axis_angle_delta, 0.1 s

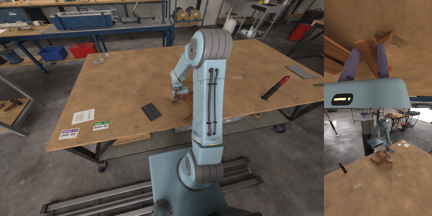R 529 -39 88, -1 -6 -100, 16 99 -6, 37. Base. Camera 13 170 675, 60 -12 -79, -20 -98 0

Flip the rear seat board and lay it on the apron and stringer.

position: -2.3 -4.6 0.6; rotation: -0.09 0.01 1.00 7.3; gripper: 2.7
